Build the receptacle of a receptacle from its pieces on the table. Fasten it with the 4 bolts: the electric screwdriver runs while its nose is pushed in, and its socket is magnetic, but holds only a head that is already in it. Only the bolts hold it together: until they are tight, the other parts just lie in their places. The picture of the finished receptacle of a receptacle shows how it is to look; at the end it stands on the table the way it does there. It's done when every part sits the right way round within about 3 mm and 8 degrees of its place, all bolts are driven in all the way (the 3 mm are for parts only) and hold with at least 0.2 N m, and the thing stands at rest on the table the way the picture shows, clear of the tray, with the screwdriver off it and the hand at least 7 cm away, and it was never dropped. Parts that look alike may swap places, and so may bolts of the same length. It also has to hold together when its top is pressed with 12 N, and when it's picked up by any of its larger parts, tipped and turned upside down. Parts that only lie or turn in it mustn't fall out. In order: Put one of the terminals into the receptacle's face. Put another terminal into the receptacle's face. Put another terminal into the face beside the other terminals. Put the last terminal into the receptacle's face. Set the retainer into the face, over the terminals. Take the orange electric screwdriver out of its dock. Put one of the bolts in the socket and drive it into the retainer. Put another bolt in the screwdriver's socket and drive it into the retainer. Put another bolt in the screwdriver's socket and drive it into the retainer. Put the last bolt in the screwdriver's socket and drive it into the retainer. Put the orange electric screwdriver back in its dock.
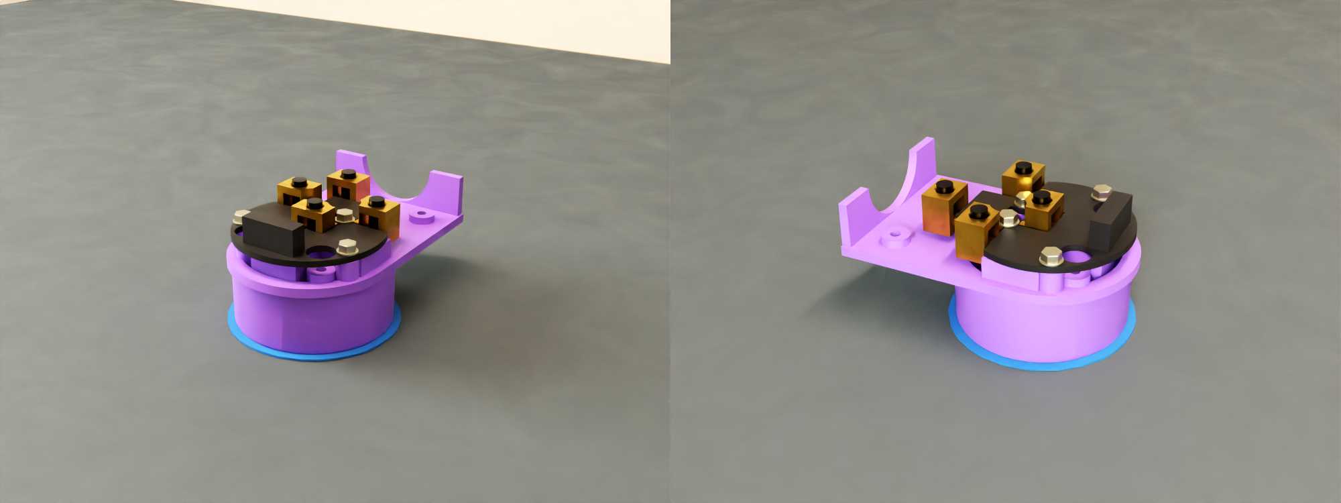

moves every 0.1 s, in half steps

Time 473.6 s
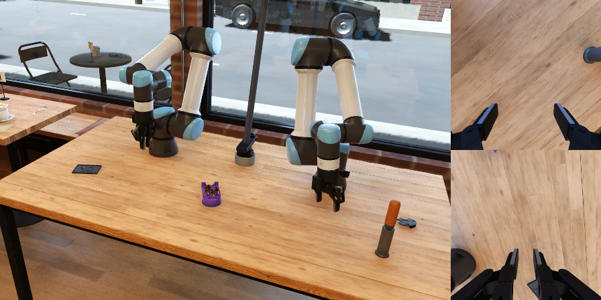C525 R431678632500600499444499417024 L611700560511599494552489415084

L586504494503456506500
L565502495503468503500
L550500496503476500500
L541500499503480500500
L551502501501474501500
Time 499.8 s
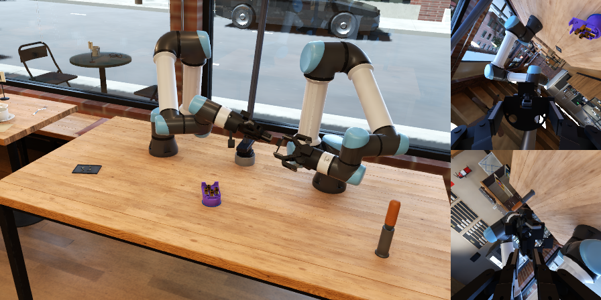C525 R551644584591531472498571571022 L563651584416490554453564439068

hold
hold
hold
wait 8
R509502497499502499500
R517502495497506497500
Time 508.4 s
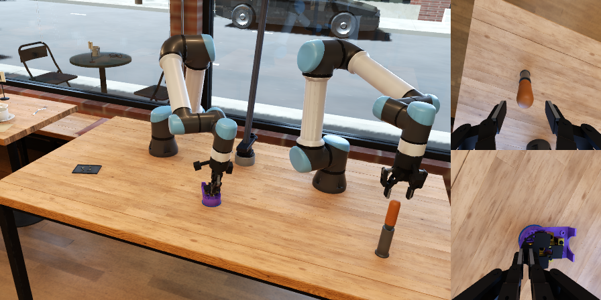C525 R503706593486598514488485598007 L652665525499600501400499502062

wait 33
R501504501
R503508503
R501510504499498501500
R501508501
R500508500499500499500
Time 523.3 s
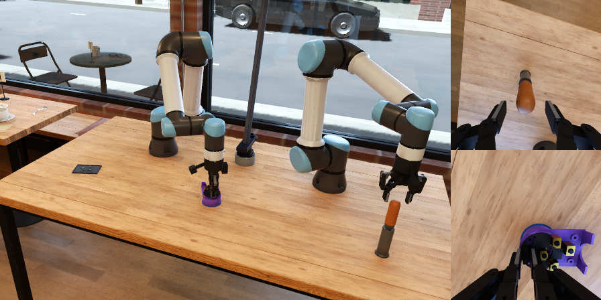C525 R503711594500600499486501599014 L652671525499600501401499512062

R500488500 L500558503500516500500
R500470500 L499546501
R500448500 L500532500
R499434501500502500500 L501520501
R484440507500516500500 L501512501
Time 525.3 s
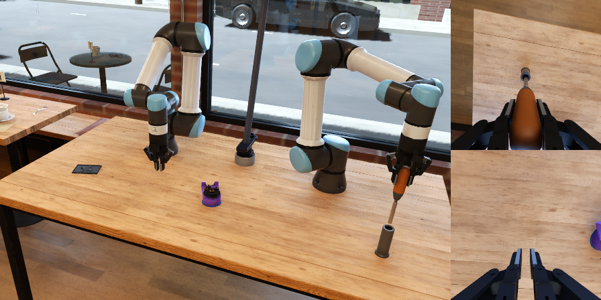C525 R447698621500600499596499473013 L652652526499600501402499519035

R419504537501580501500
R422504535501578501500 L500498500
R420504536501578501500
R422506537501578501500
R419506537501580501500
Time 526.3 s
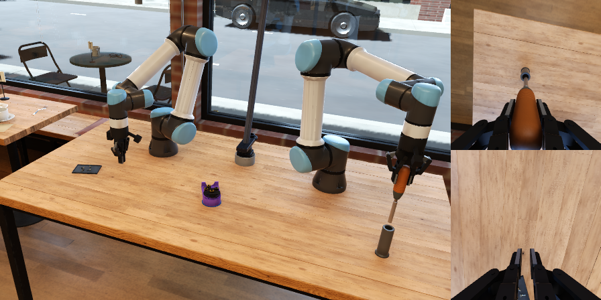C525 R400701642501600499469499405013 L652652526499600501402499519035

R422506535501578501500
R420506536501580501500
R422504535501578501500
R420506536501578501500
R420504536501576501500
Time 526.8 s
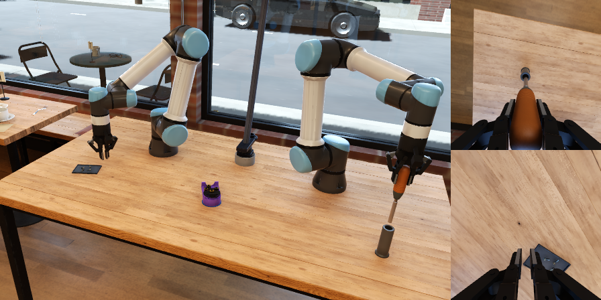C525 R379702652500600499412500452013 L652652526499600501402499519035

R422504535501578501500
R420506536501580501500
R422510537501578501500
R430522532501568501500
R443536525501556501500
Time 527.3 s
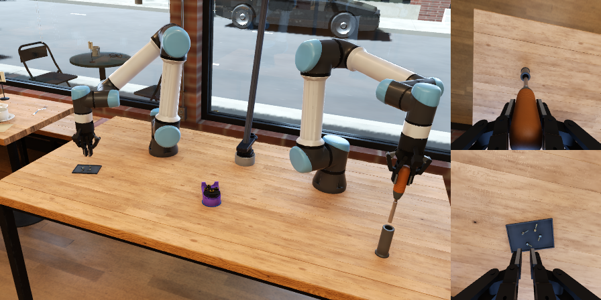C525 R358705662500600499402500522013 L652652526499600501402499519035

R462544518501538501500
R483540505501516501500
R494526500
R500510500500500503500
hold
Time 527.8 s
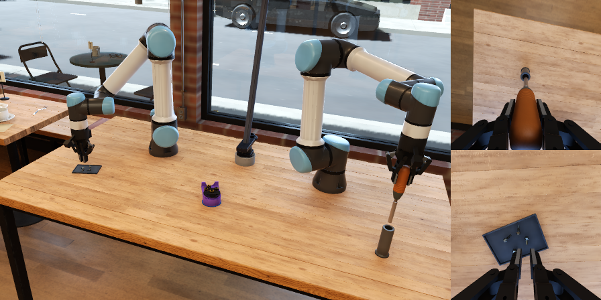C525 R353714664500600500408500540013 L652652526499600501402499519035

hold
hold
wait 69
R499508499
R497520500500498500500
R499526501500496500500
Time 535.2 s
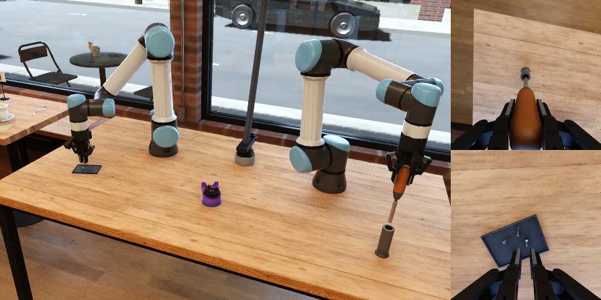C525 R353715664500600500408500539013 L652652526499600501402499519035

R499524501
R499520501
R500514500
R500510500
R500508500
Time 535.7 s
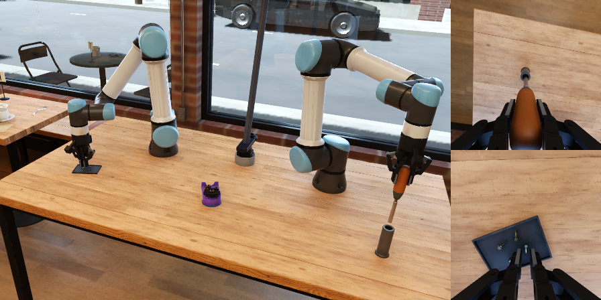C525 R352720664500600500407500538013 L652652526499600501402499519035

R500506500
R500506500
hold
R500502500500500500487
hold
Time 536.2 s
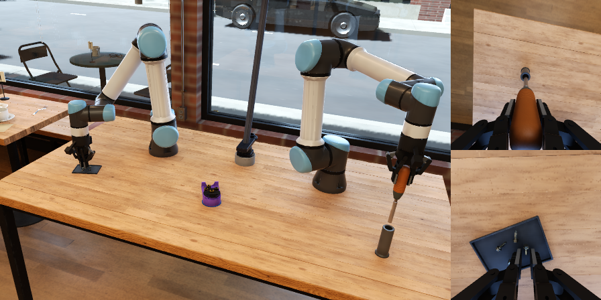C525 R352721664500600500407500538012 L652652526499600501402499519035

hold
hold
hold
R500490500
R500472500
R500458500
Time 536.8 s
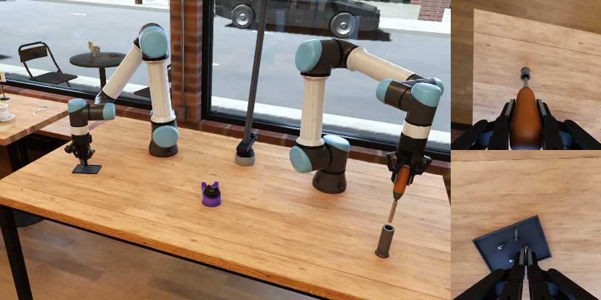C525 R352720664499600500407499538002 L652652526499600501402499519035

R500452500
R500462500
hold
hold
hold
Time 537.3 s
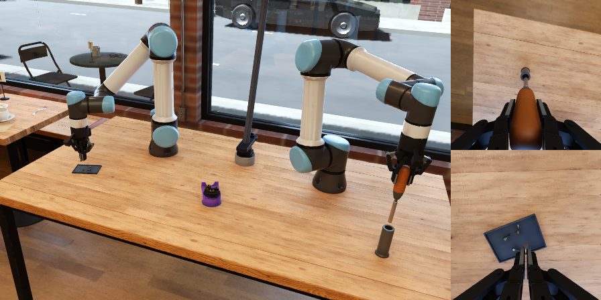C525 R352712664500600500407500538002 L652652526499600501402499519035

hold
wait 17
R503492500500498500500 L493498504
R504478499500496497500 L479498510
R520468489501488493500 L457498519
R548468475504474482500 L436498529
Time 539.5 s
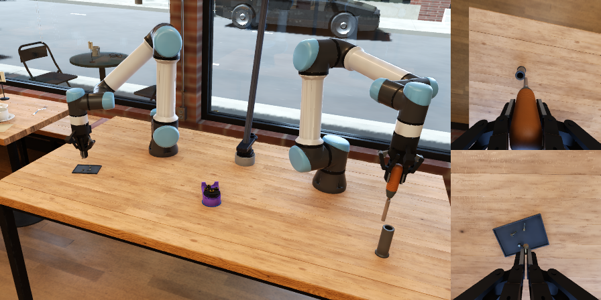C525 R354708663502600500406502534002 L647652528499600501402499519035

R571474464505460473500 L419496537
R588486458502452467500 L410496543
R595494454499450465500 L408496546
R595498451498450463500 L409498544
R597500450495450460500 L406500544
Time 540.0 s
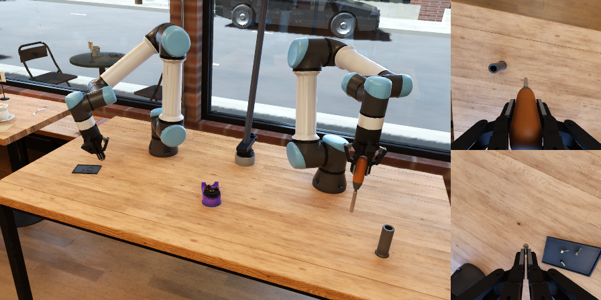C525 R380704650530595510406531487002 L621652541500600501402500519035

R595500451491452459500 L405498546
R595500451488454459500 L405496546
R594498453485456459500 L408496543
R597496453481456457500 L406498544
R594496453479460456500 L409498544
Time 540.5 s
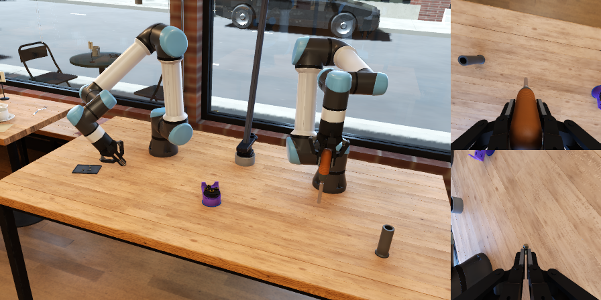C525 R407703637557580518438556445002 L595651554500600501402500519035

R595498451476460456500 L406498544
R597500453474464456500 L408500543
R598498451472466454500 L405500546
R595498451471468453500 L405500546
R592496451468470453500 L403500544
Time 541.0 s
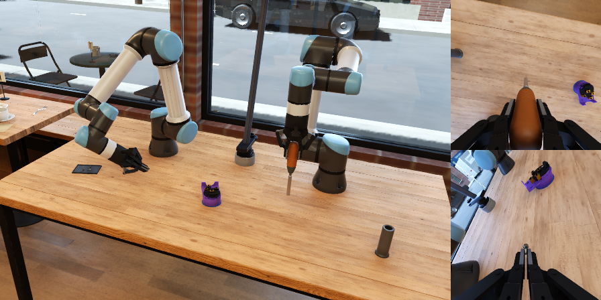C525 R433703625578558525486555417002 L569652566501600501402501519035

R592496451467474452500 L405498543
R595496451464476452500 L403496544
R594498453464480452500 L403500544
R594498450464484452500 L402500543
R594500453464486452500 L405500543
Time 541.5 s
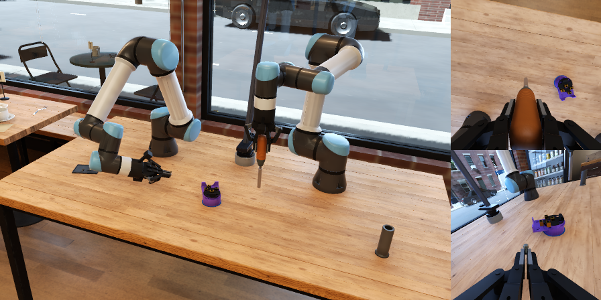C525 R456701613590532528520526406002 L546652577501600501402501519035

R592502463466490457500 L405498543
R591504478473496467500 L403498544
R579506492482498479500 L402500543
R554506503493500490500 L406500541
R532504507 L406500544
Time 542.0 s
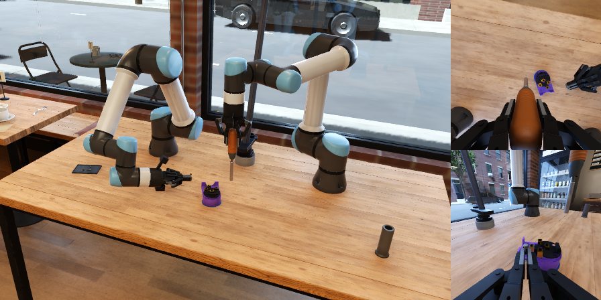C525 R477702608594515530530500405002 L520652589501600501402501519035

R516502504 L405500543
L405500543
L403500544
L408502543
L415504539
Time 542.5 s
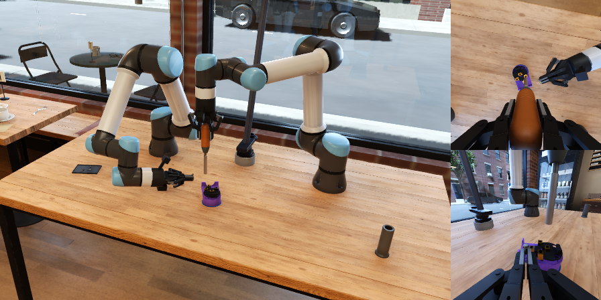C525 R479702609595515529529500404002 L492653603501600501402501519035

R500500500499500499500 L428504532
L449504522
L469502514
hold
hold
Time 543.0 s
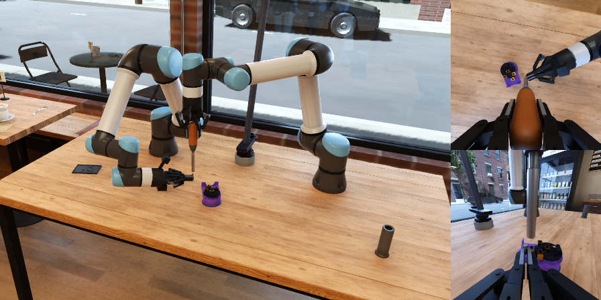C525 R479702609595514529529500404002 L482654607501600501402501519035

L501498499
hold
hold
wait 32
L499502504
L497508508
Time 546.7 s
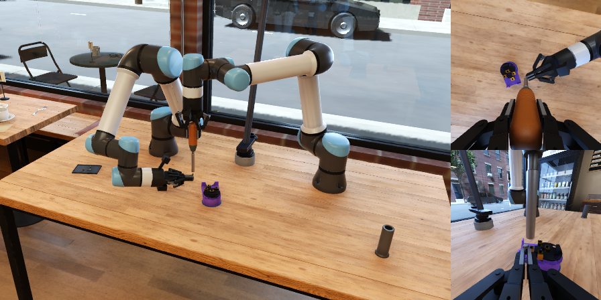C525 R479702609595514529529500404002 L482654608501600501402501519035

L498512510
L500510508
L499508504
L499506501
L500504500
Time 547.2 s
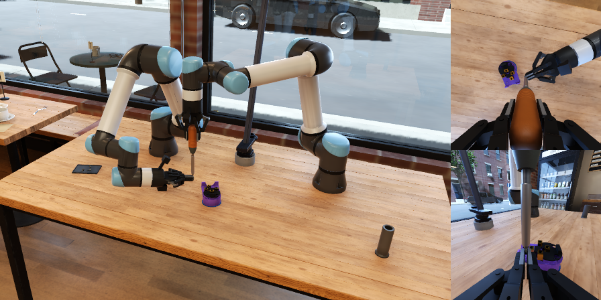C525 R479702609595514529529500404002 L481657609501600501402501519035

L500504500
L500506500
L500508500
L500508500
L500510500
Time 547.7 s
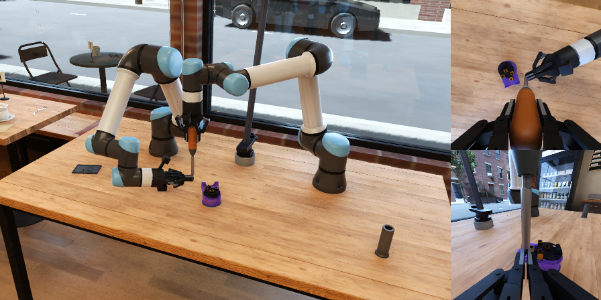C525 R479703609595514529529500404002 L481659609501600501402501519035

hold
hold
L501502501
L501498501
L500498500
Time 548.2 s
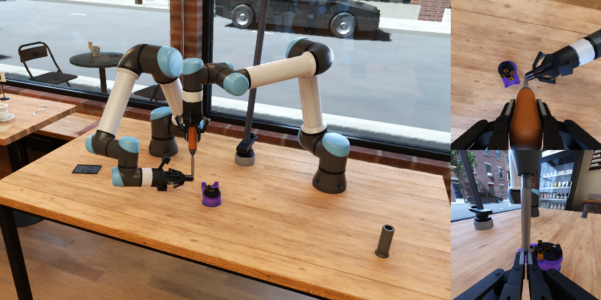C525 R479702609595514529529500404002 L481658609501600501402501519035

L500500500
hold
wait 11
L500502500
L500506500
L501508501
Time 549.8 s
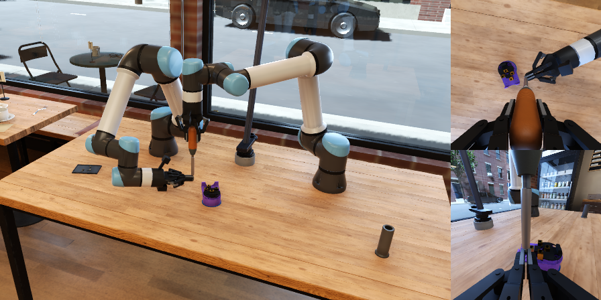C525 R479703609595514529529500404002 L481659609501600501402501519035

L501510501
hold
hold
L501504501
L501498501
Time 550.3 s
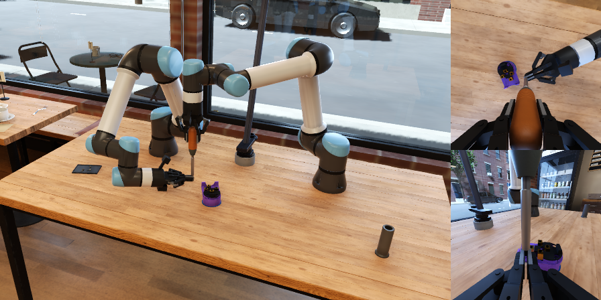C525 R479703609595515529529500404002 L481659609500600500402500519035

L501496501
L501498499
hold
hold
L501500501
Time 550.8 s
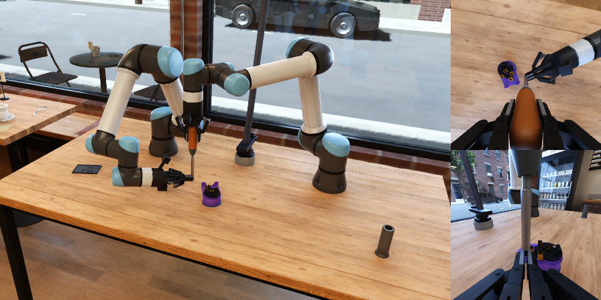C525 R479702609595514529529500404002 L481659609500600501402500519035

hold
hold
hold
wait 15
R499500499500500500514
R499500499500500500507
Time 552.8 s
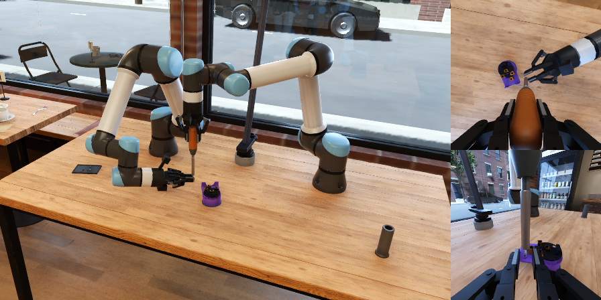C525 R479702609595514529529500404019 L482659609501600501402501519035

hold
hold
L500490500
L500474500
L504464496
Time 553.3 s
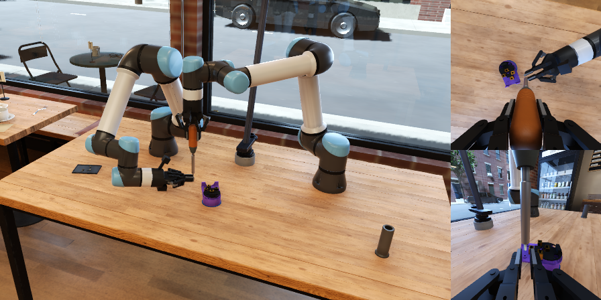C525 R479702609595514529529500404013 L482657609501600501402501519035

L517466492
R493498499 L536478485
R475496494 L557492478
R451496495500500506500 L574500470
R426496505500500514500 L584504465
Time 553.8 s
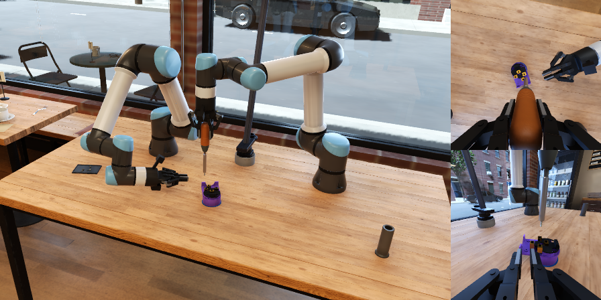C525 R471702608594517529529500404013 L496653603500600501402500519035

R411496520500500523500 L581510468
R405502534500502531500 L567522474
R402504543497502537500 L548538481
R402504546497502540500 L523554492
R405504546497502540500 L504554499
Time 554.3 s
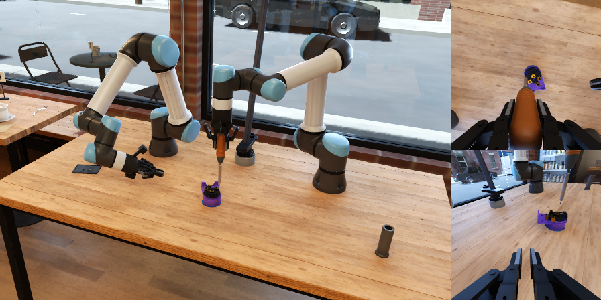C525 R445702618586545525525507403013 L509663598501600501402500519035

R401504547498504541500 L500544500
R401502544498504541500 L500526500
R401502544497504540500
R402502546497504540500
R398504547497504540500 L500498500
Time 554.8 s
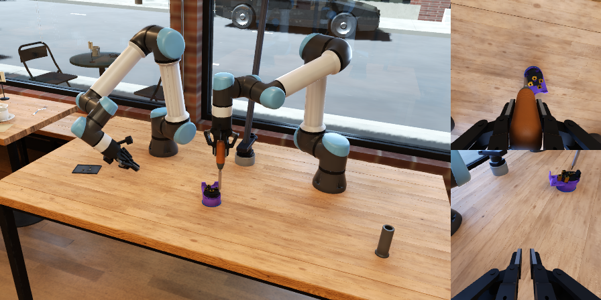C525 R417703631566573519516511402013 L509668598501600501402500519035

R398504544497506540500
R401502544495506538500
R401502544495506538500
R399502546494506540500
R401502544494506540500
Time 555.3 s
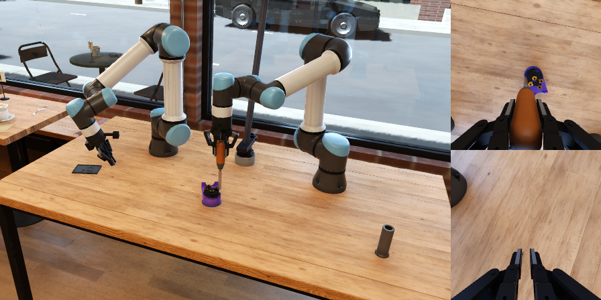C525 R389704643538592510505509401013 L509668598501600501402500519035

R399502546494508540500
R399502546493508538500
R399500546493508538500
R406510541493508535500
R423528533495506530500
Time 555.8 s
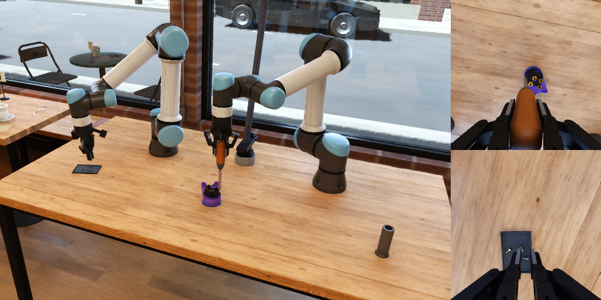C525 R363705655508600502495502400013 L509668598501600501402500519035

R449540522496504521500
R474544514498502513500
R493532504500502506500
R500516500
hold
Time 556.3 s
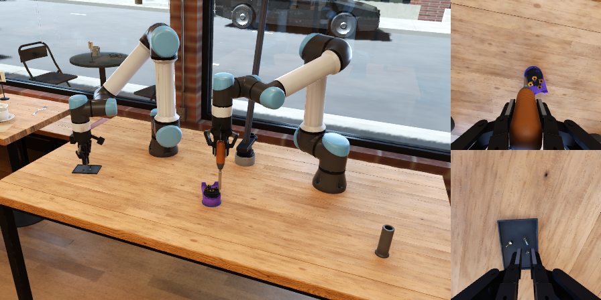C525 R358713657500600500493500400013 L509668598501600501402500519035

hold
R500500500
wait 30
L499500499
L497504497
L497506497
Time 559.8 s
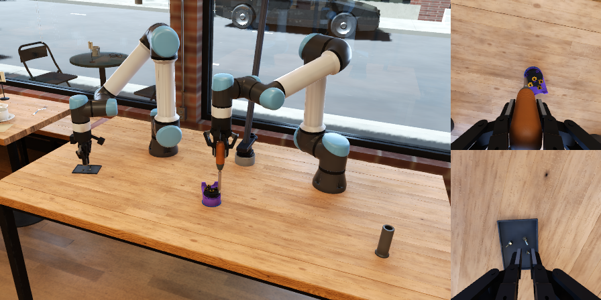C525 R358713657500600500493500400013 L509669598501600501402500519035

L499506499
hold
L500502500
L500504500
L500498500
hold
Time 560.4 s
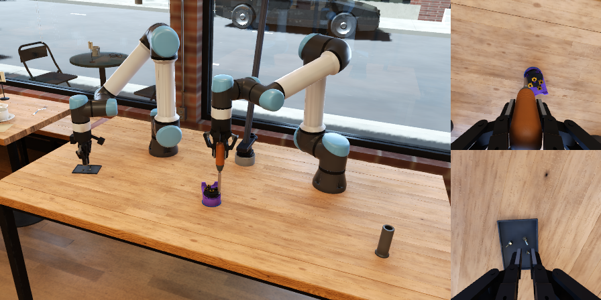C525 R358713657500600500493500400013 L509670598501600501402501519035

hold
hold
hold
hold
hold
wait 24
